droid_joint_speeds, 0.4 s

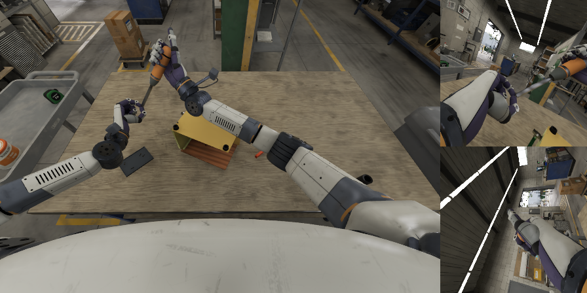R joints 53 -2 -65 69 63 29 105, 615 207 493, -6 67 74, 99 15 -5, 0, tips 67 95 79, 21 41 78, 5 37 73, -11 33 70, -29 44 75. L joints 15 68 -46 117 132 43 -9, 570 292 287, 77 -55 -31, -64 -68 -37, 0, tips 17 -40 106, 19 -53 107, 7 -44 67, -10 -42 59, -22 -41 54. Torso joints 781. Base. Head 0 58. Camera 120 0 718, 53 0 -85, 0 -100 0

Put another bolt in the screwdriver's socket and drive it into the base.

[0.00, 0.00, 0.00, 0.00, 0.00, 0.00, 0.00, 1.00, 0.000, 0.000, 0.000, 0.000, 0.000, 0.000, 0.000, -0.002, -0.004, 0.000, 0.000, 0.000, 0.000, 0.000, 0.000, -0.06, -0.43, -0.03, -0.09, -0.42, 0.70, -0.32, 1.00, 0.000, 0.000, 0.000, 0.000, 0.000, 0.000, 0.000, 0.000, 0.000, 0.000, 0.000, 0.000, 0.000, 0.000, 0.000, 0.000, 0.000, 0.000, 0.000, 0.00, 0.00]
